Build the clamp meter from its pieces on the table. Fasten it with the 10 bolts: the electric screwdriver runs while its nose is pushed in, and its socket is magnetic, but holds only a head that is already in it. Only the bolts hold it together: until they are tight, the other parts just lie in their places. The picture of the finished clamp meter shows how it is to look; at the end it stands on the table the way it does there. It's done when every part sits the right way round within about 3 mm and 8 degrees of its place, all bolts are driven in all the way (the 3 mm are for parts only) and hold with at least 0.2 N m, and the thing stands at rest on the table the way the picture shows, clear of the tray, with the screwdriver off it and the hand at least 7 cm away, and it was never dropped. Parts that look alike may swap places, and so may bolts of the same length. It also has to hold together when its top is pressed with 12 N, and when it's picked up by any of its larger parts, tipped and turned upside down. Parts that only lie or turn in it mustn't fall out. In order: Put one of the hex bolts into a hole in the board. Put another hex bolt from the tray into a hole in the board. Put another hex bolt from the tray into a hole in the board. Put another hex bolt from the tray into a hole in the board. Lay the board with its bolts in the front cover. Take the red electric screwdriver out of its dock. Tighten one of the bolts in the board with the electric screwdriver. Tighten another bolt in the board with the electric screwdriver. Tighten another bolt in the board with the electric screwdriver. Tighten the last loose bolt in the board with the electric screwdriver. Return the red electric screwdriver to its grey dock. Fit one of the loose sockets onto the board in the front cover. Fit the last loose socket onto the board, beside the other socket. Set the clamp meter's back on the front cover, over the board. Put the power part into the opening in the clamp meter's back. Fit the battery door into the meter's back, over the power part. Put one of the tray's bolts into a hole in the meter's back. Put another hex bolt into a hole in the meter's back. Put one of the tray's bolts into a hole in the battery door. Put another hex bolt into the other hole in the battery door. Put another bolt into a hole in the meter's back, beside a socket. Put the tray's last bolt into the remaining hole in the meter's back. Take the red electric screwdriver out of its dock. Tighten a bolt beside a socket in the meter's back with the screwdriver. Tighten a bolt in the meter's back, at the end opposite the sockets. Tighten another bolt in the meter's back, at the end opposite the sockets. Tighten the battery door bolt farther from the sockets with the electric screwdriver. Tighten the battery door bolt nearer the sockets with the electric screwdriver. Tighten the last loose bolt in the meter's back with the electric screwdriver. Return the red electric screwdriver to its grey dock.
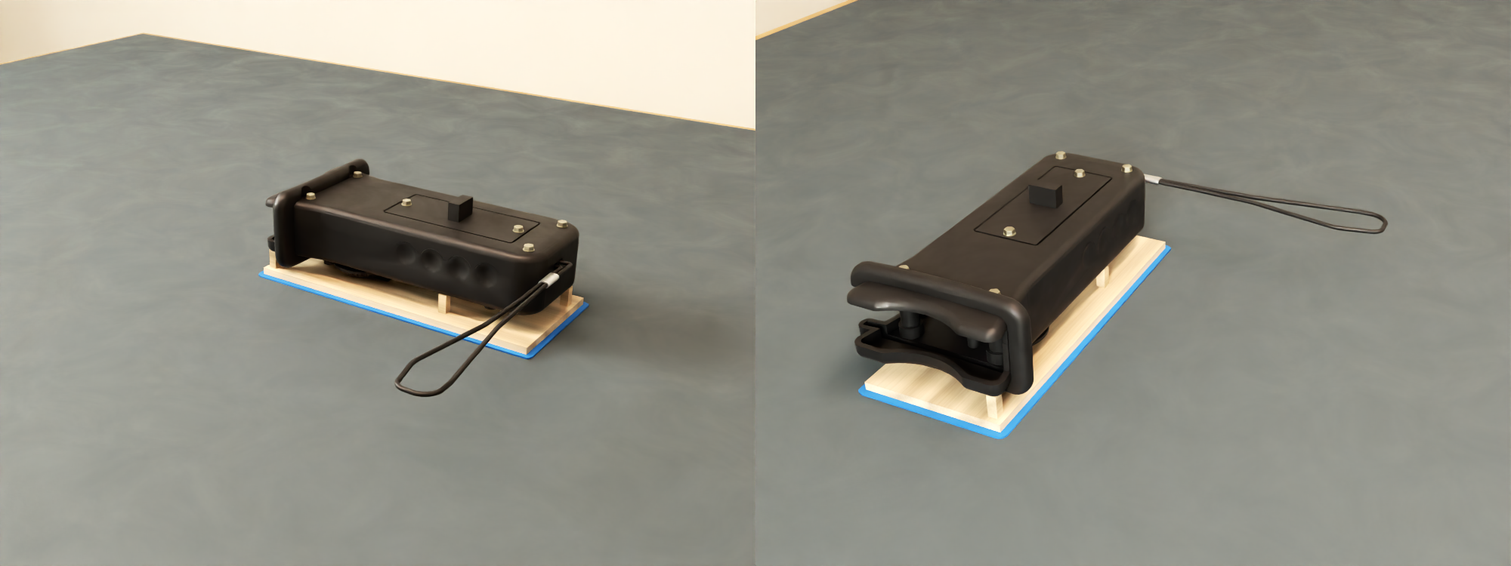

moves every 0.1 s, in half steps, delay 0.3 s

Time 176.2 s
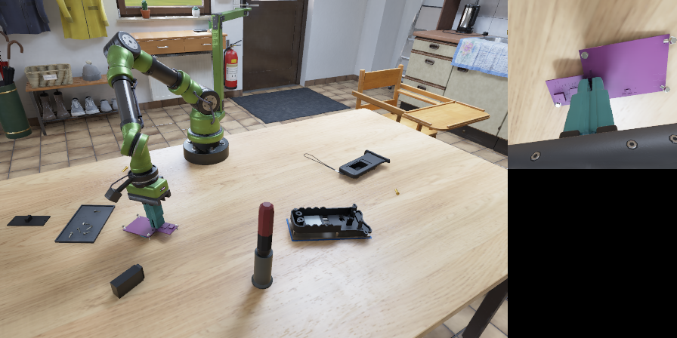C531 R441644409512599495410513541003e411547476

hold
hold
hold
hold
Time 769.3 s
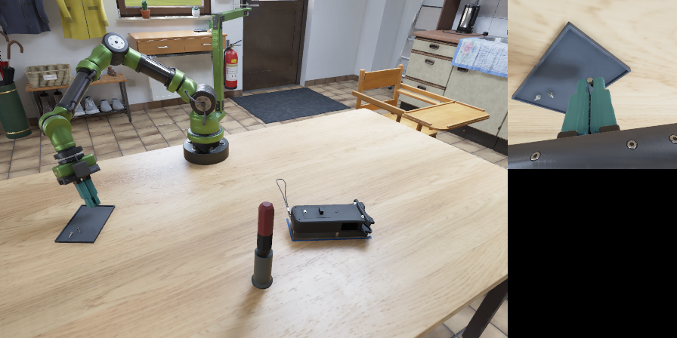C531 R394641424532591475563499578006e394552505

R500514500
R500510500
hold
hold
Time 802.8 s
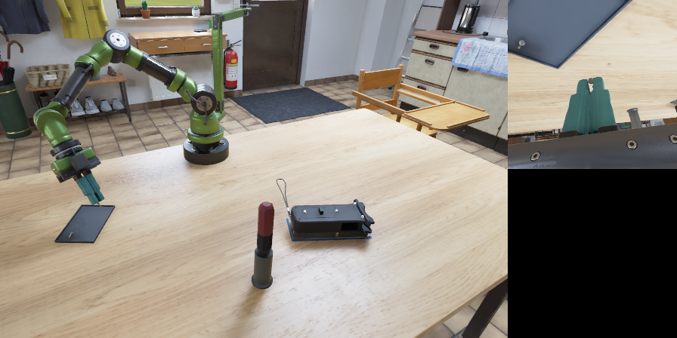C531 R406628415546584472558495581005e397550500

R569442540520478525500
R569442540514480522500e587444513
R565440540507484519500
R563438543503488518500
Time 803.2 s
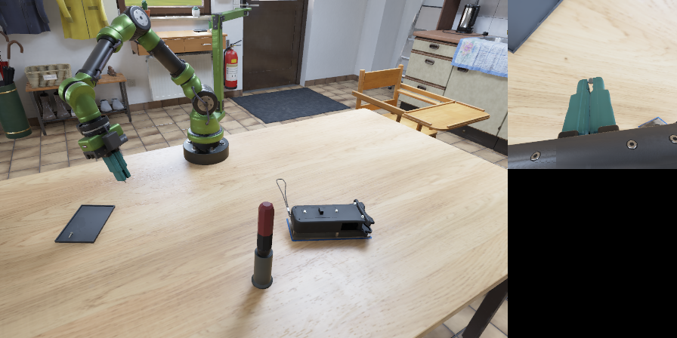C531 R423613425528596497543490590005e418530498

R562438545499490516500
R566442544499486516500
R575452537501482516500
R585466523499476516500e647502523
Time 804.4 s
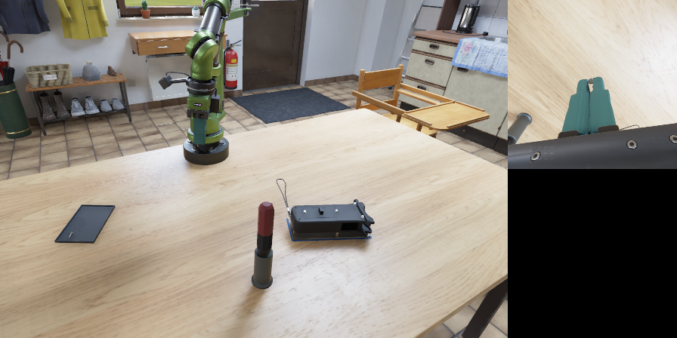C531 R469596434491600500497499600005e475518510

R587538464494458511500
R588536470494456511500
R591534472494456511500e554532494
R591534472492456511500
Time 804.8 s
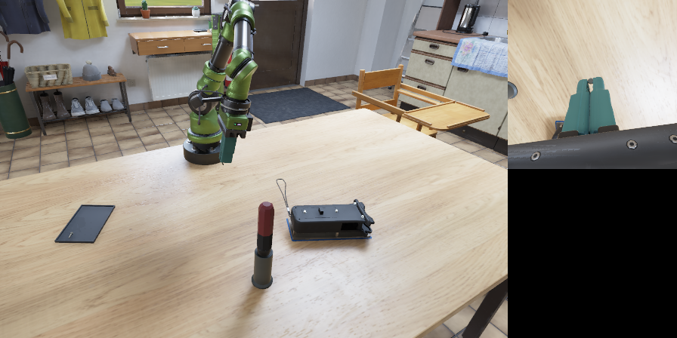C531 R489605423481598493464500593005e492526501

R591536472489454510500
R591536472489454510500
R591534474489456510500
R591536476489454508500e540534500
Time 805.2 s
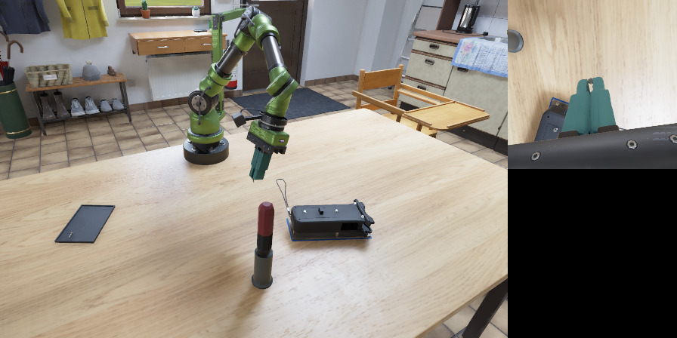C531 R509613417477595480435500576005e503533500

R579540477489460506500
R564542482490468504500
R541540488494480501500
R515538494
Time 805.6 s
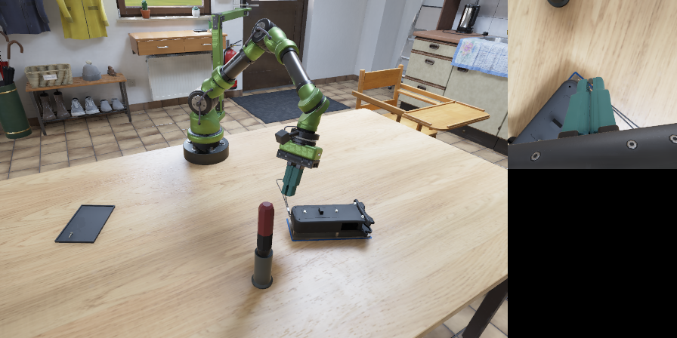C531 R526620412479592468415499553005e510539499

R504526497
hold
hold
hold
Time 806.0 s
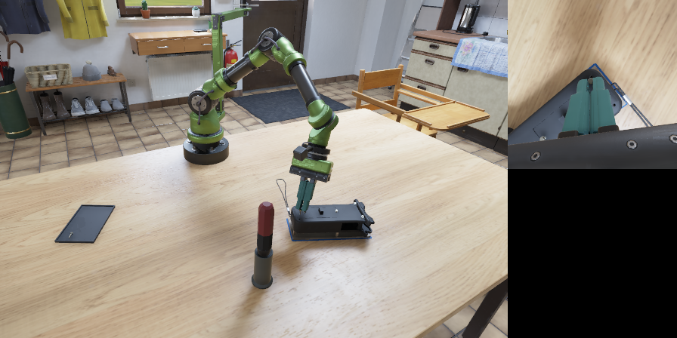C531 R534629410482591462410500543005e515545497

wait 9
R497502496
R495502493
R495506495
R498508498
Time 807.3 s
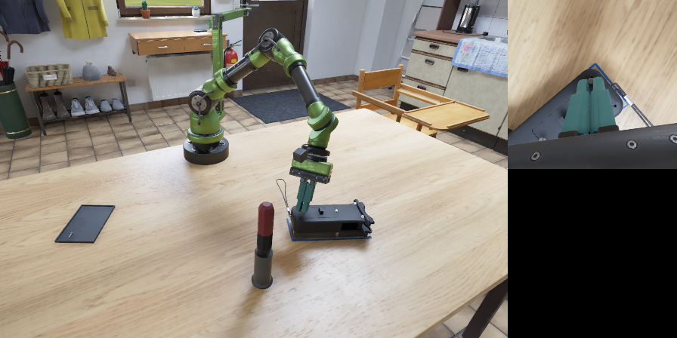C531 R533629409482591462410500543005e515545497

hold
R500502498
hold
R500500500
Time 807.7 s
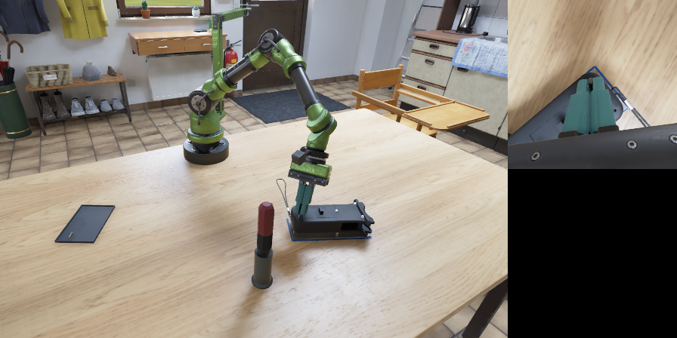C531 R533630409482591462410500543005e515545496

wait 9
R500500498
hold
hold
hold
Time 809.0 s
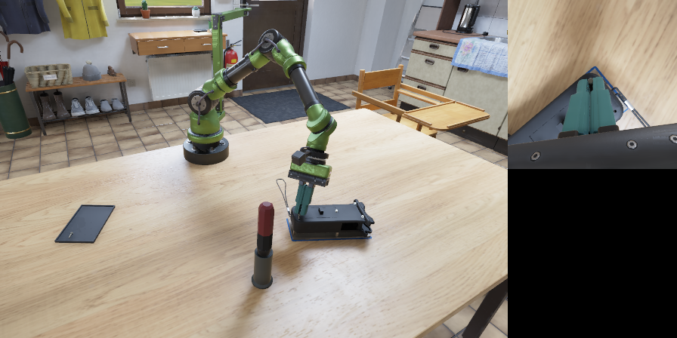C531 R533630409482591462410500543005e515545496

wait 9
R500502500
R502504500
R502506500
hold
R500506500
R500508500500500500500
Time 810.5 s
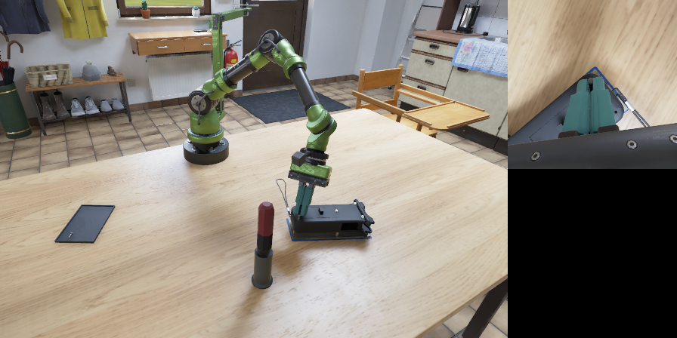C531 R533631408482591462410500543005e516546495

hold
hold
hold
hold
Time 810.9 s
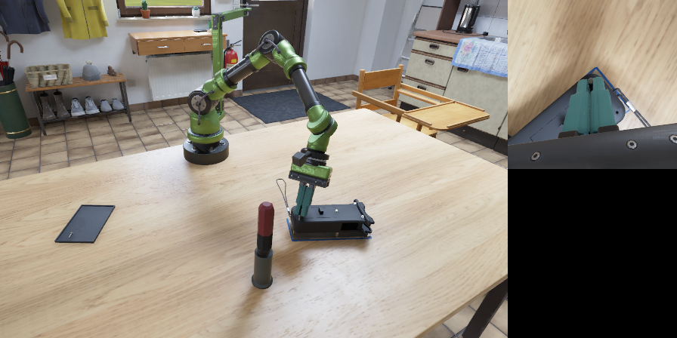C531 R533631408482590461410500543005e516546496

hold
hold
hold
hold
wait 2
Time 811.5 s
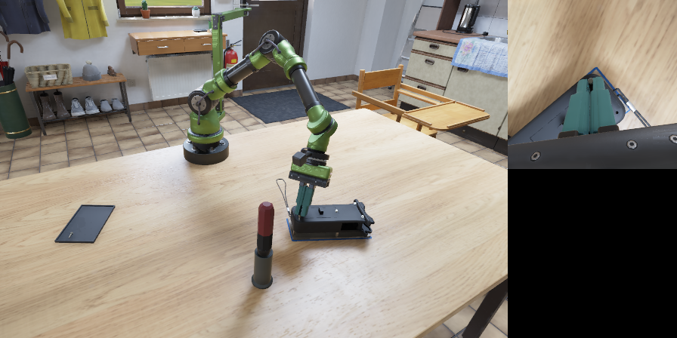C531 R533631408482590461410500543005e516546496

hold
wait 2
R500504500
R500504502
hold
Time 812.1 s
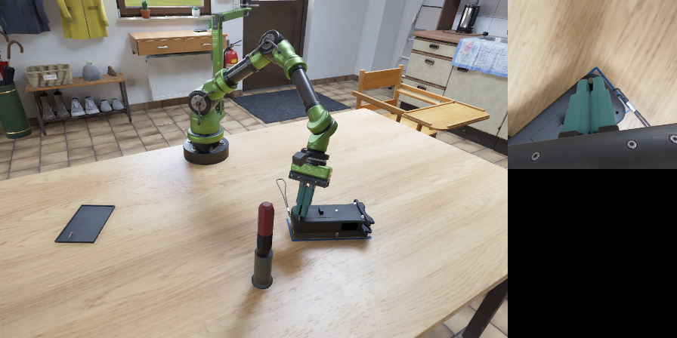C531 R533631408482590461410500543005e516546496

hold
R500506502
hold
R500508502
hold
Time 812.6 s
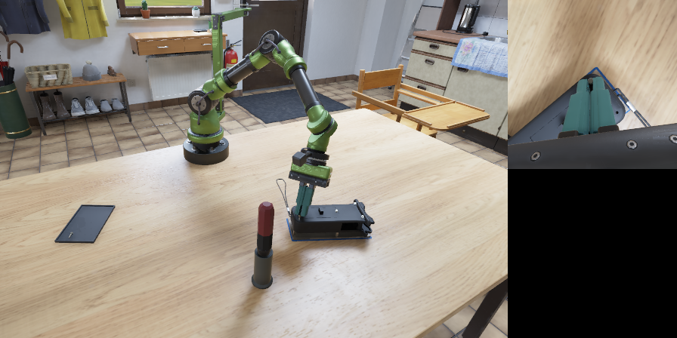C531 R533631408482590461410500543005e516546496

hold
hold
hold
hold
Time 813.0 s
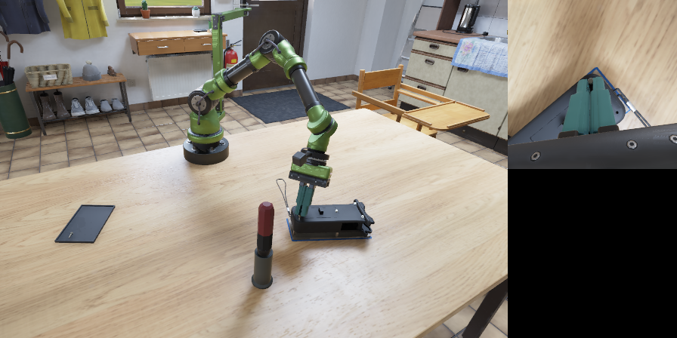C531 R533631408482590461410500543005e516546496

hold
hold
hold
hold
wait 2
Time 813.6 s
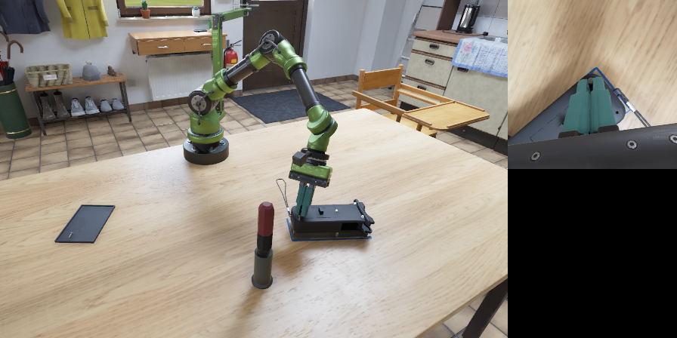C531 R533631408482590461410500543005e516546496

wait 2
R500506502
R500504502
R499504504
hold
R498504500
R500504500
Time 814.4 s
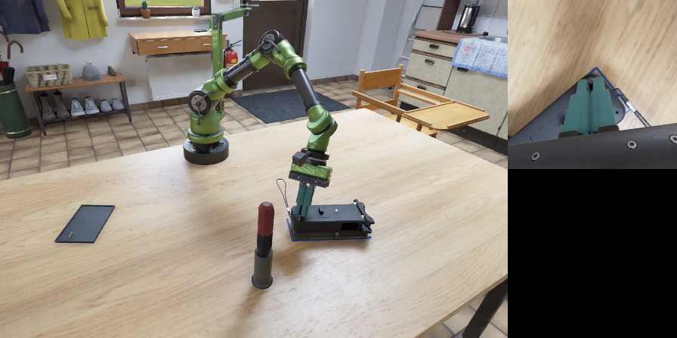C531 R533631408482590461410500543005e516546496

R500504498
hold
hold
hold
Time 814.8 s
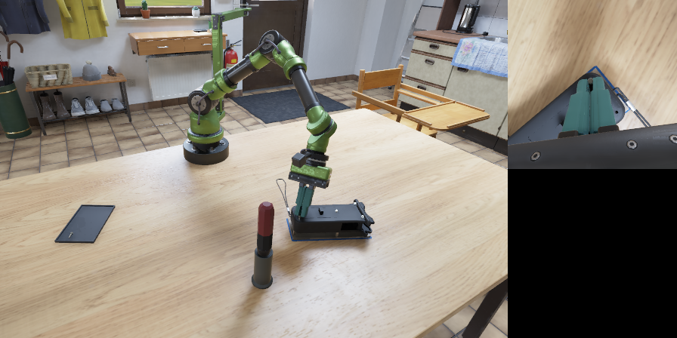C531 R533632409482591462410500543005e516546495

hold
hold
hold
hold
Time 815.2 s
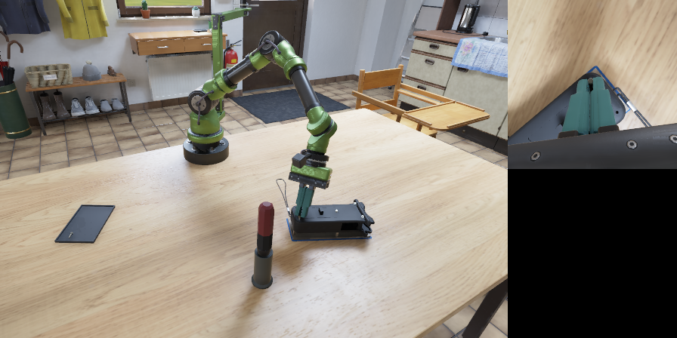C531 R533632409482591462410500543005e516546495

hold
hold
hold
hold
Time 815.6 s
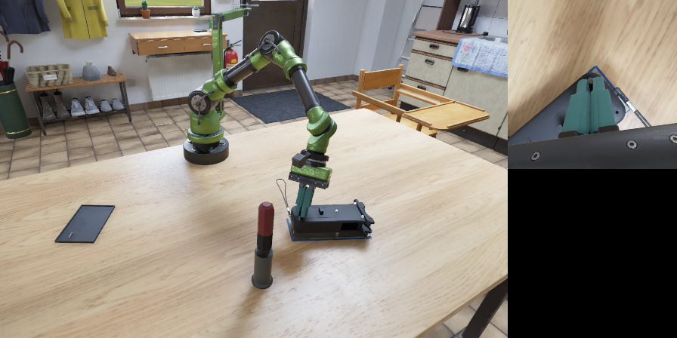C531 R533632409482591462410500543005e516546495

hold
R500500498500500500514
R500500498500500500506
hold
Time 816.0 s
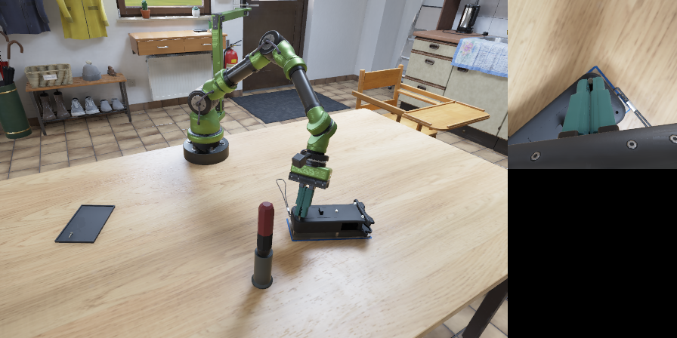C531 R533632409482591462410500543005e516546495

hold
hold
hold
hold
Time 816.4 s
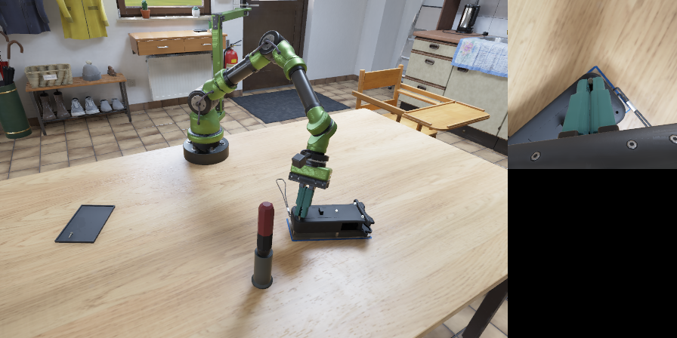C531 R533632408482591462410500543010e516546495

hold
hold
hold
hold
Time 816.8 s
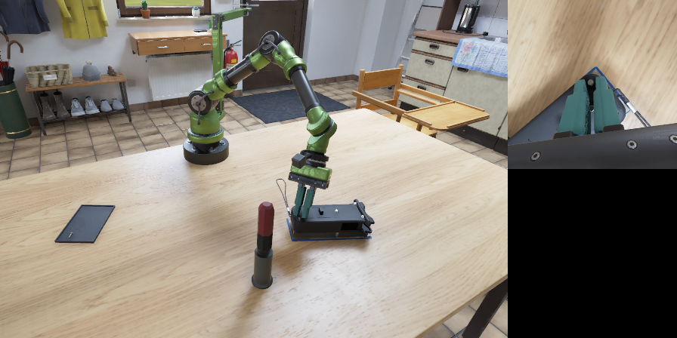C531 R533632408482591462410500543011e516546495

hold
hold
hold
hold
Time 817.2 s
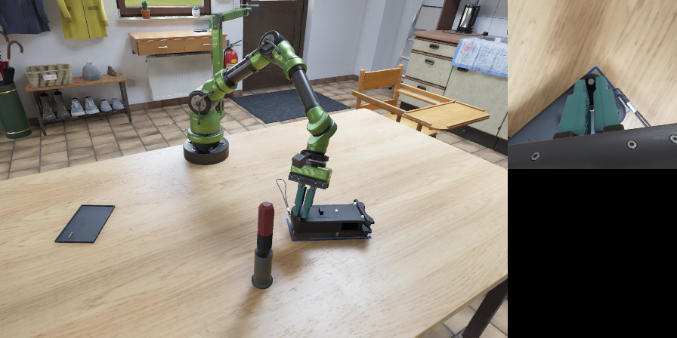C531 R533632408482591462410500543011e516546495

hold
hold
hold
hold
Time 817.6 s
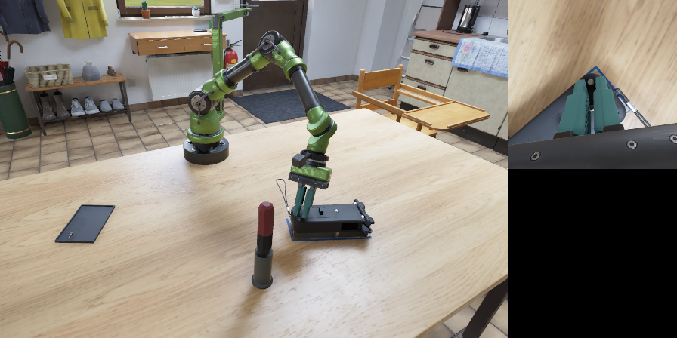C531 R533632408482591462410500543011e516546495

hold
hold
hold
hold
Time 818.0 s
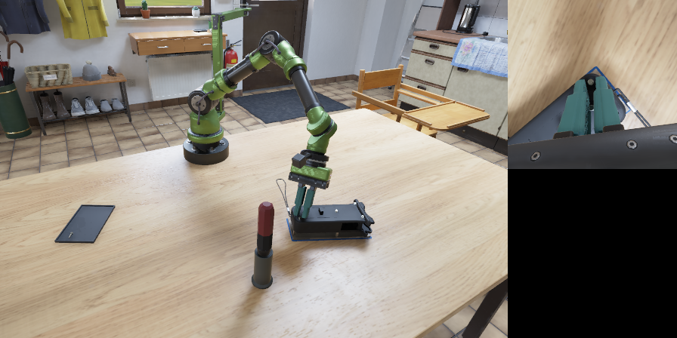C531 R533632408482591462410500543011e516546495

hold
hold
hold
hold
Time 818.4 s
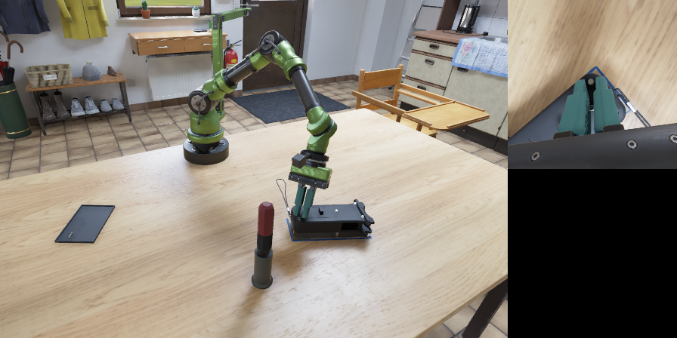C531 R533632408482591462410500543011e516546495

hold
hold
hold
hold
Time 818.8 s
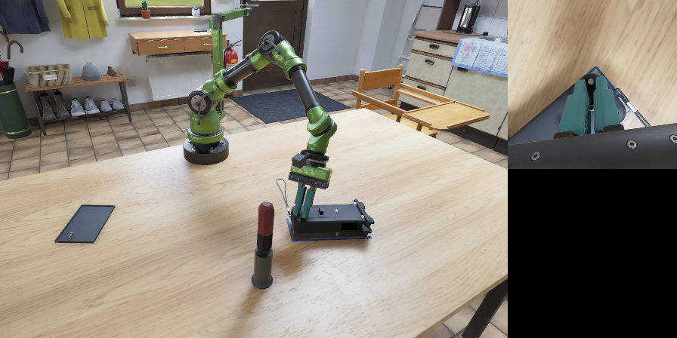C531 R533632408482591462410500543011e516546495

hold
hold
hold
hold
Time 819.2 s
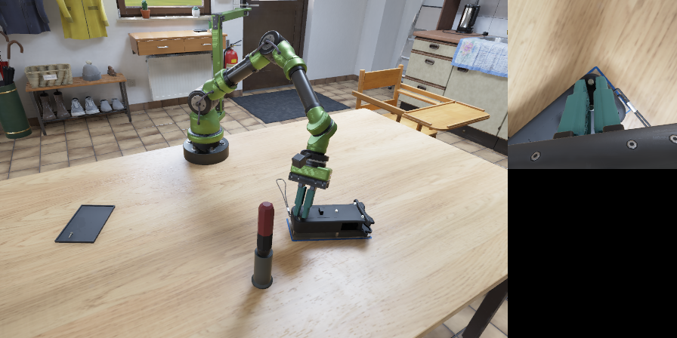C531 R533632408482591462410500543011e516546495

hold
hold
hold
hold
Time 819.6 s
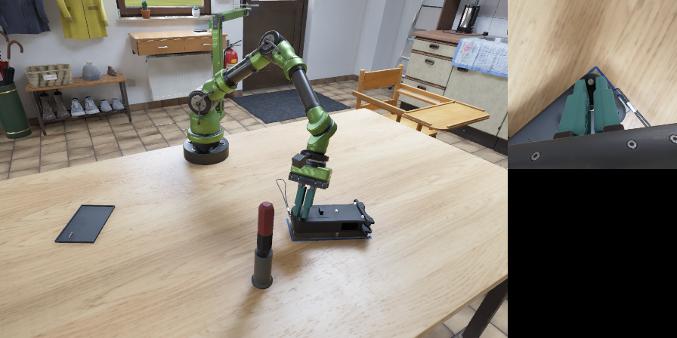C531 R533632408482591462410500543011e516546495

hold
hold
hold
hold
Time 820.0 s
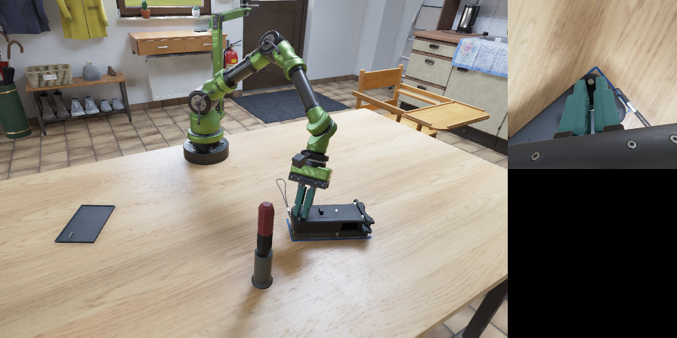C531 R533632408482591462410500543011e516546495

hold
hold
hold
hold
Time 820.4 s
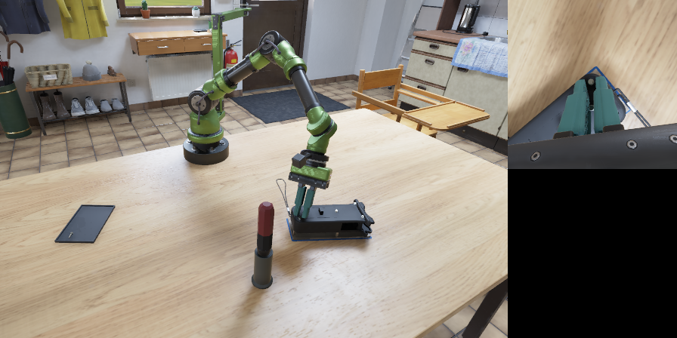C531 R533632408482591462410500543011e516546495

hold
hold
hold
hold
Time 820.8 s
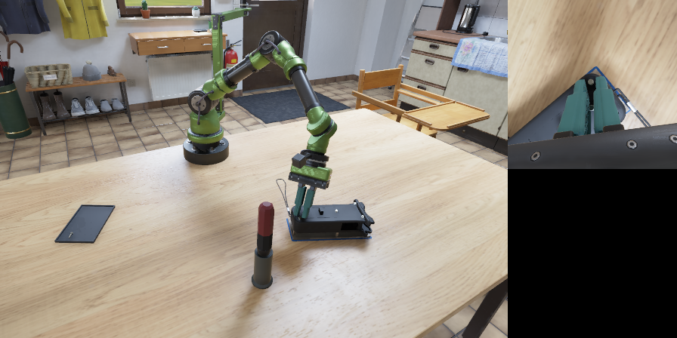C531 R533632408482591462410500543011e516546495

hold
hold
hold
hold
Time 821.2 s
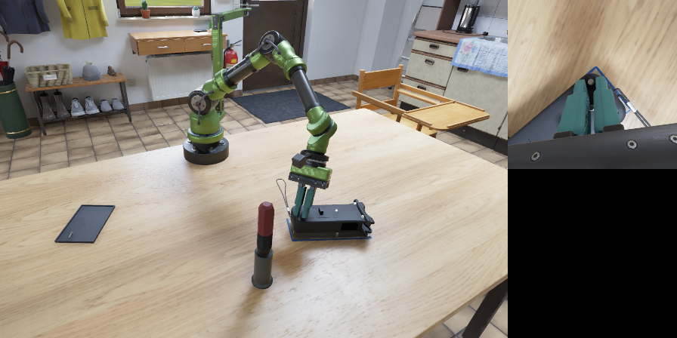C531 R533632408482591462410500543011e516546495

hold
hold
hold
hold
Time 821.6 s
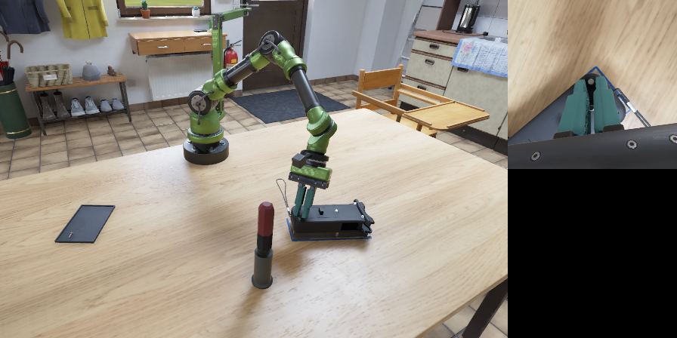C531 R533632408482591462410500543011e516546495

hold
hold
hold
hold
